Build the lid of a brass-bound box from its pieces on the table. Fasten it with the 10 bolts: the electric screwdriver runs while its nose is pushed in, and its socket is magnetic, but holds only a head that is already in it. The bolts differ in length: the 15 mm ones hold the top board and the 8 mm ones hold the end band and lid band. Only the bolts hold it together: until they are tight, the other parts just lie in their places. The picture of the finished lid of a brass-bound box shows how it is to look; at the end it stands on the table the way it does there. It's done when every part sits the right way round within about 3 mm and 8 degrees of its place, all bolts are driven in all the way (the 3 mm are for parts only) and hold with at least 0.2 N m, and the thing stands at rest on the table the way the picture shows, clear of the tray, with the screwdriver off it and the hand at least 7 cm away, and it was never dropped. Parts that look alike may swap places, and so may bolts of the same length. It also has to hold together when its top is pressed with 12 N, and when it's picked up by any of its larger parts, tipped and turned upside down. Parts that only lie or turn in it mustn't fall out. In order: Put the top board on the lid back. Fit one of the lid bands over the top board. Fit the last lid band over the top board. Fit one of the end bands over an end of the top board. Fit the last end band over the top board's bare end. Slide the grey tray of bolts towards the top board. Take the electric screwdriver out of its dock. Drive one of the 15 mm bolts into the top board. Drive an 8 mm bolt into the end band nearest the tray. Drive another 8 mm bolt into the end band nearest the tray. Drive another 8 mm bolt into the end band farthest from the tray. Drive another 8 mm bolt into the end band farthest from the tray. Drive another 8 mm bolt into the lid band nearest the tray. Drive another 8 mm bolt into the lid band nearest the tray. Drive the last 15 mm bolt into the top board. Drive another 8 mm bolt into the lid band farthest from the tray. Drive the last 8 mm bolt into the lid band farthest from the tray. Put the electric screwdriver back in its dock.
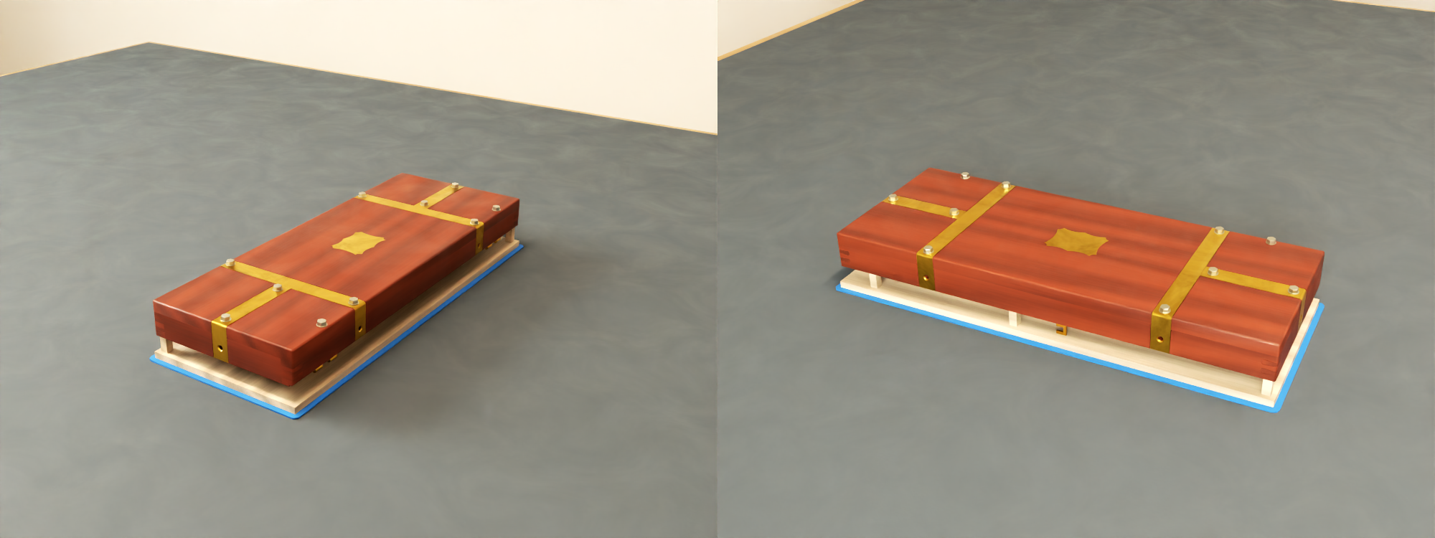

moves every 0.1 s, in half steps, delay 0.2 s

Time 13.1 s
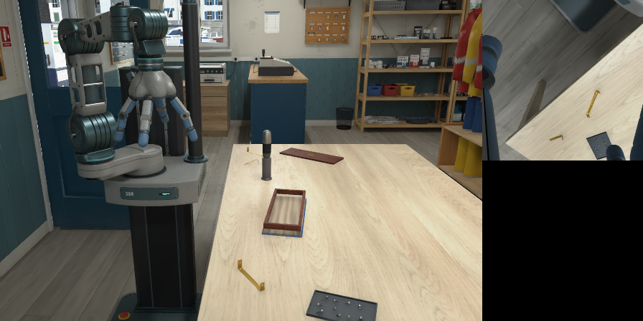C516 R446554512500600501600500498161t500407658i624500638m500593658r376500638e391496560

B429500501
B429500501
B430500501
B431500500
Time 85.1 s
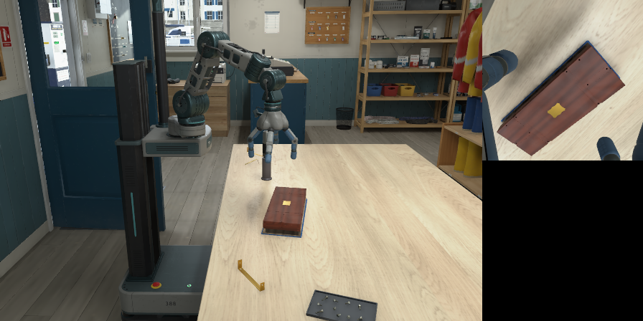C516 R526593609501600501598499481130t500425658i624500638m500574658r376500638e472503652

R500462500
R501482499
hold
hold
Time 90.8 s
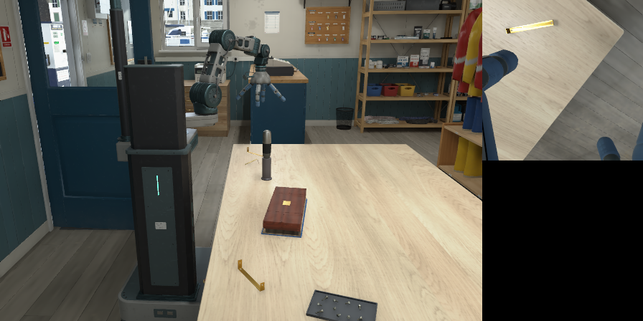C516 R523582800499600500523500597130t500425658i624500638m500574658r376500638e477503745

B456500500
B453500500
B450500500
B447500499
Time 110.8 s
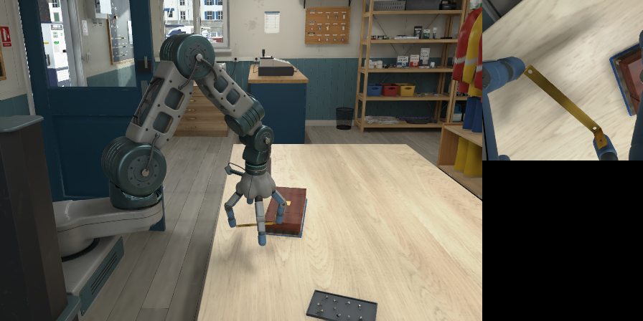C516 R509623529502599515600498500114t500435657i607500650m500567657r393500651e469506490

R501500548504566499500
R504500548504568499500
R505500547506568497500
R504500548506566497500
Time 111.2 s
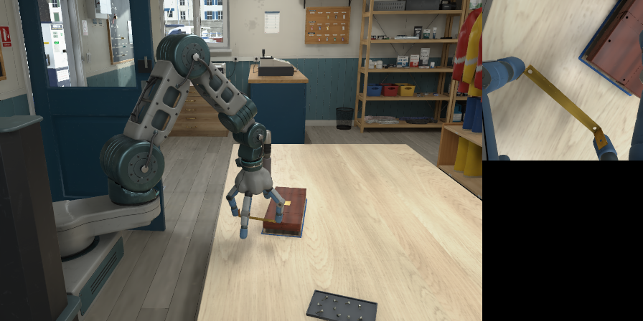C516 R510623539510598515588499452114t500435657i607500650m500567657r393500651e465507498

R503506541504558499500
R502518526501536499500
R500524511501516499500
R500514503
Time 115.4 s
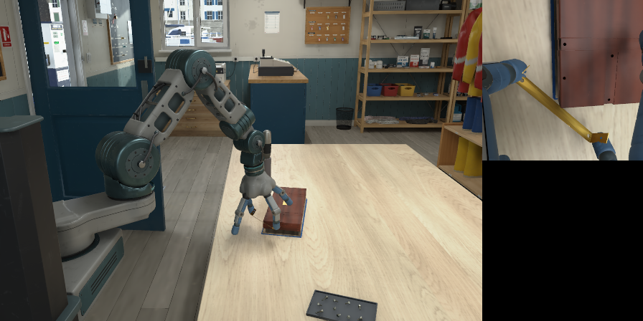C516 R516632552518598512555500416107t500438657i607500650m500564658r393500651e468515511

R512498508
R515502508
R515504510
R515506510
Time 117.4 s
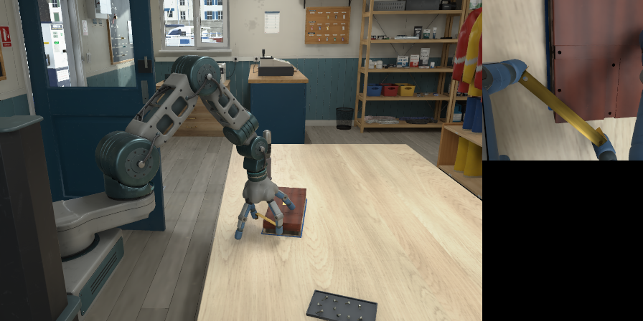C516 R518637553518598512555500416107t500438657i607500650m500564658r393500651e471519514

hold
hold
hold
hold
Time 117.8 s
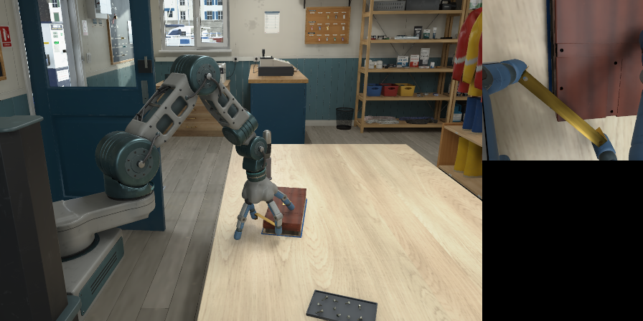C516 R518637553518598512555500416107t500438657i607500650m500564658r393500651e471519514

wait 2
R499498499t500506500m500490500
R500488500t500510499i498500501m500484499r502500501
R503474503t500512499i496500503m500482499r505500503
R507460504500496500500i495500503m500481498r506500503e495484483
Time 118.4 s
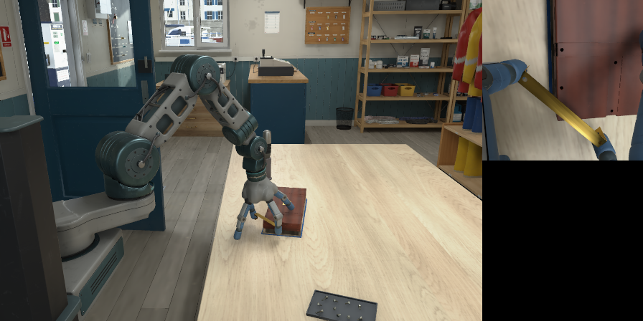C516 R518636552518598512555500416106t500439657i607500651m500564658r393500651e471518513

R514456506500490500500i494500503r506500503
R529468514500474500500i494500503r505500502
R539484524500456500500r504500502
R546496529500448500500
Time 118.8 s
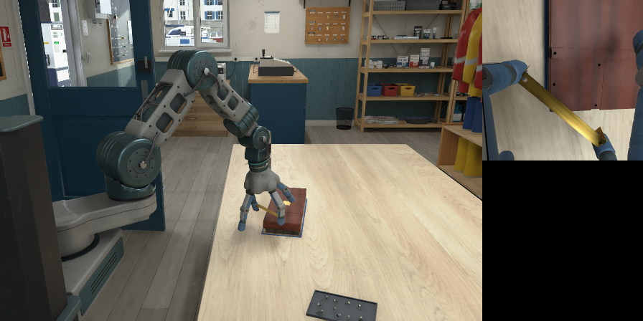C516 R521628554517598514562500422106t500439657i600500654m500563657r400500654e471516510

R547500527500446500500
R547500524500444500500
R547500524500446500500
R545500521500452500500i499500500
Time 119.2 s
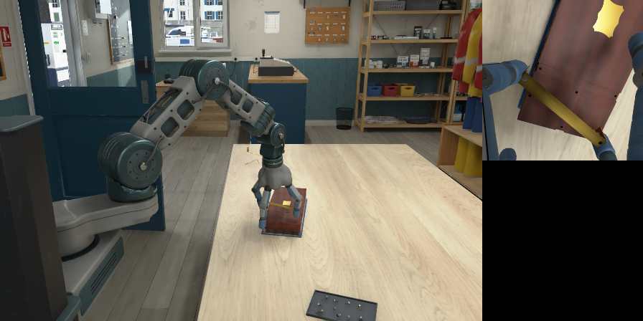C516 R530628560510598518588500453106t500439657i598500656m500563657r402500656e479523510

R535498520501460499500
R519498512503476500500
hold
R500500500500500500500
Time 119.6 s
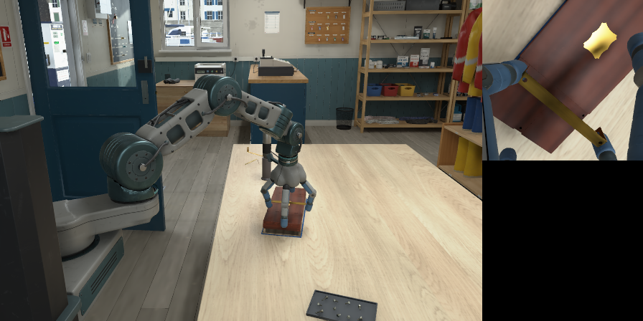C516 R537628564504598521598500480106t500439657i597500656m500563657r402500656e485532510

hold
hold
R500500500
hold
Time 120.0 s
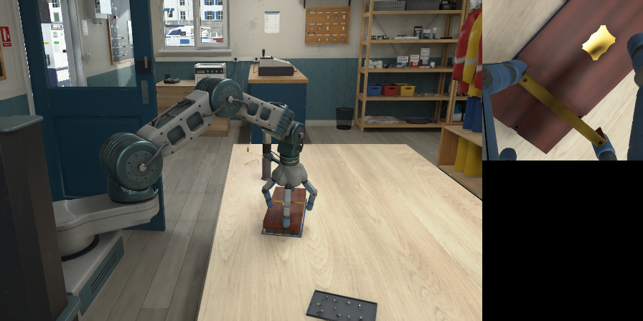C516 R537628564504598521598500480106t500439657i597500656m500563657r402500656e485532510

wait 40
R500500500
R503508497500502500500
R506518495
R504520496500502500500
R503514497
hold
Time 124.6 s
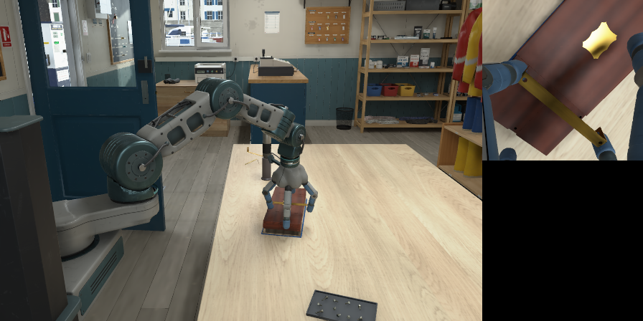C516 R538630564505598521598500479106t500439657i597500656m500563657r402500656e486533510

hold
R500500500
hold
hold
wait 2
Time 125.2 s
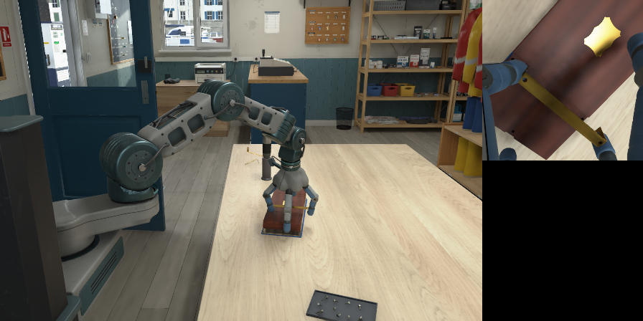C516 R538631564505598521598500479106t500439657i597500656m500563657r402500656e486534510

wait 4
R497502500
R494502503
R491500505
R490500507
R488502505
R488502505
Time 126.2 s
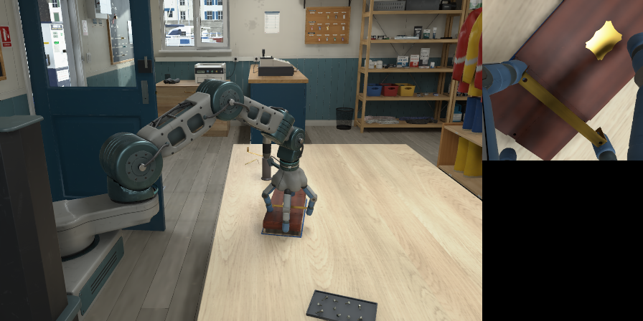C516 R537632565505598521598500479106t500439657i597500656m500563657r402500656e485533511

R490500504
R490502501
R492502500500498500500
R493500501
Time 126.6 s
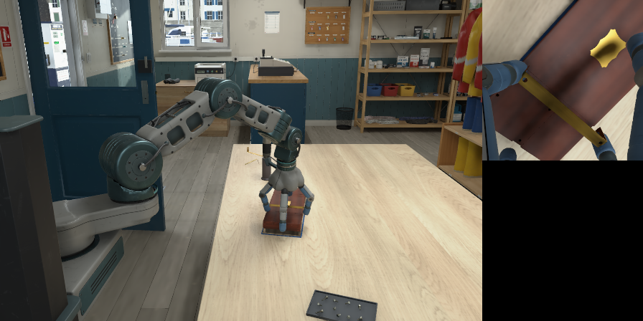C516 R535632565505598521598500479106t500439657i597500656m500564657r402500656e484532511

R493500501500498500500m500481499
R494502500500500500500t500512499
hold
R497500500500502500500m500479499
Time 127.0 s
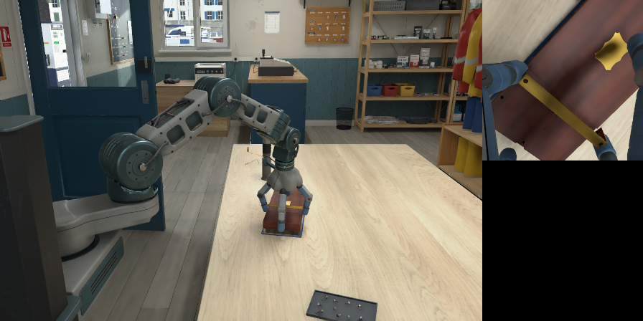C516 R534632565504598521598500480106t500441657i597500656m500565657r402500656e484531511

R497500500500504500500
R497502500
Rt500510500
hold
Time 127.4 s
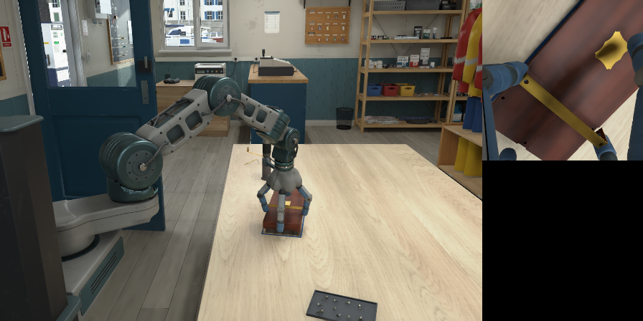C516 R534632565505598521597500477106t500441657i597500656m500565657r402500656e484531511

R499502501
R501502501500498500500
hold
hold
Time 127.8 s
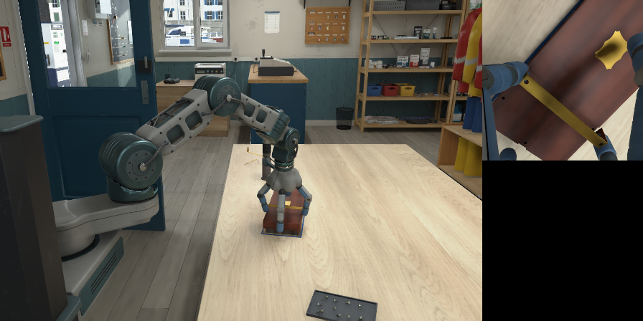C516 R534632565504598521598500478106t500441657i597500656m500565657r402500656e484531511

hold
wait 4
Re484500523
hold
R497502503t500511499
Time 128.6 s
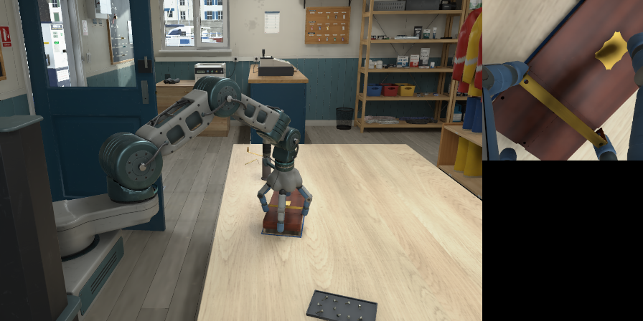C516 R534632565504598521598501478106t500440657i597500656m500565657r402500656e483532513

hold
hold
R499494501
R500488500
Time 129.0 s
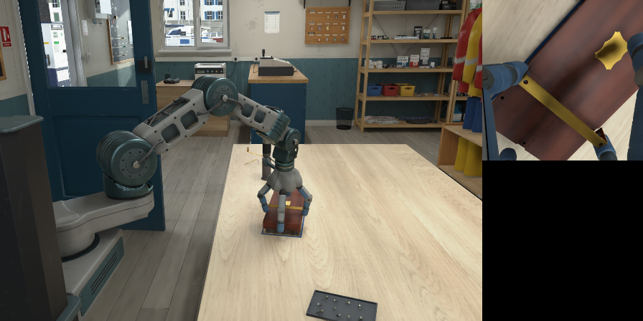C516 R534632565504598521598500478106t500441657i597500656m500565658r402500656e482532514

R500484500
R500484500
R500484500
R500488500
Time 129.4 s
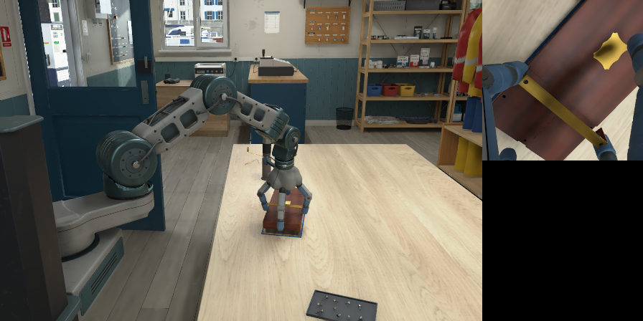C516 R534630565505598521598500478106t500441657i597500656m500565658r402500656e481530514

R500494500
hold
hold
hold
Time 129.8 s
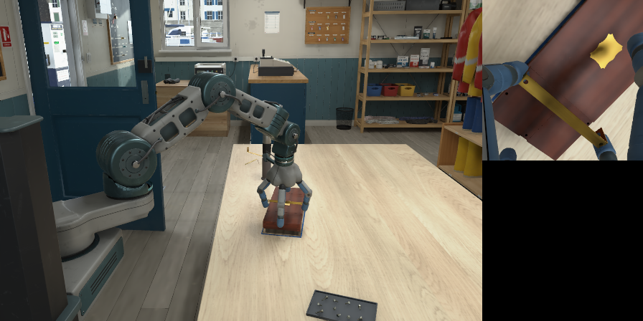C516 R534628565505598521598500478106t500441657i597500656m500565658r402500656e481529513

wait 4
R494498497500506500500t500509500m500483499
R485498490500524500500t500507500m500485499
R474498481500542500500t500506500m500486500
R466498475500552500500m500488500
R463498472499558499500t500506500i502500500m500489500r499500500
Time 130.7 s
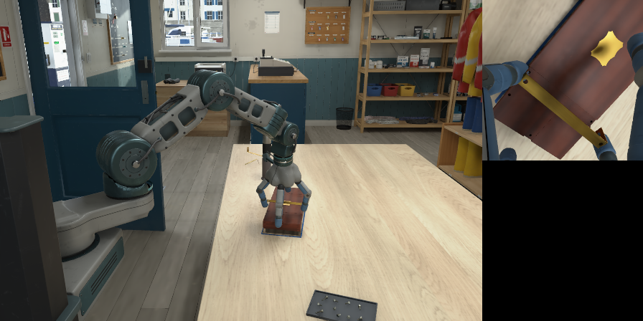C516 R532628563507598521594500467106t500440657i597500656m500565657r402500656e477525513

R460498472499560499500i503500499m500490500r498500499
R461498473500558500500t500505500i504500498r497500498
R470498476499550501500i504500498r496500498
R478500482499536501500i504500498m500491500r496500498
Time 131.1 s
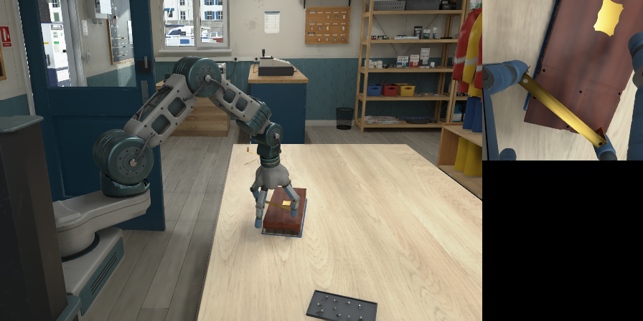C516 R524628557515598516572500431107t500439658i599500655m500565658r401500655e468517514

R488500492499518501500i503500498r496500498
Ri503500498
Rr498500499
Ri502500499r498500499
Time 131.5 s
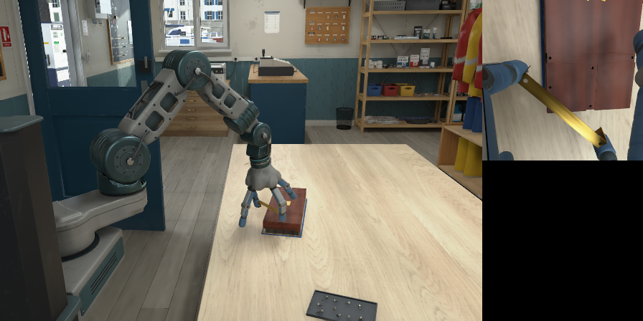C516 R520627554518598512555500416107t500439658i603500653m500565658r397500653e465515515

R500500500
hold
Ri501500500r499500499
hold
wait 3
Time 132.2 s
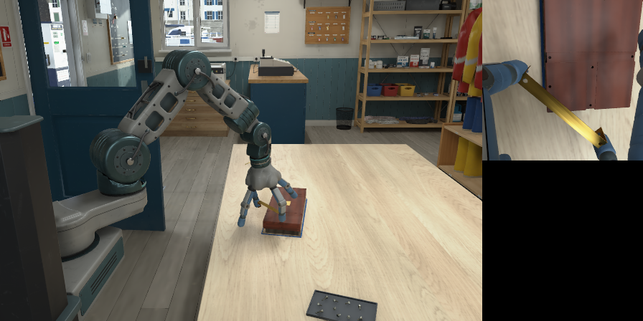C516 R520627554517598512555500417107t500439658i607500651m500565658r394500651e466516515

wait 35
R500504500
R500516503
R501528504
R500532503499502499500
R501528501
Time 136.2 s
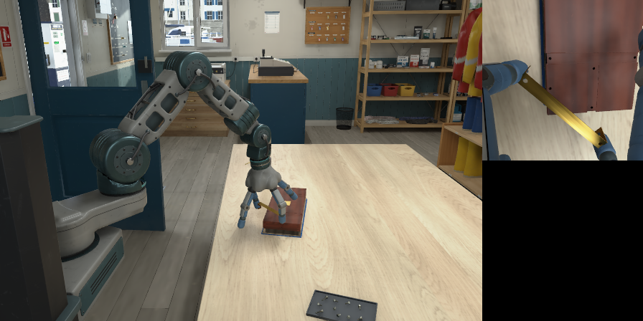C516 R521631555517598512555500417107t500439658i607500651m500565658r394500651e467517516

R500524500501500499500
R500518500
R497514497
R494508497
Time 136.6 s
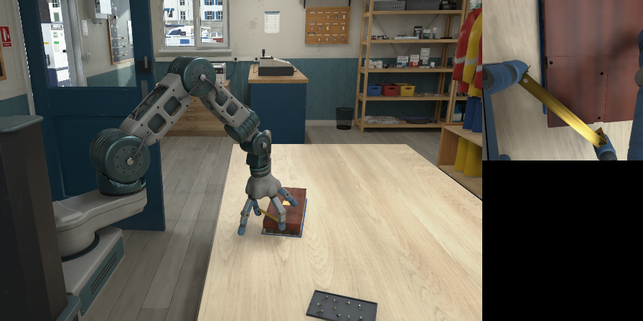C516 R521636555518598512555500416107t500439658i607500651m500565658r394500651e469520517

R493506496
R493502496
R492500494
R492500494
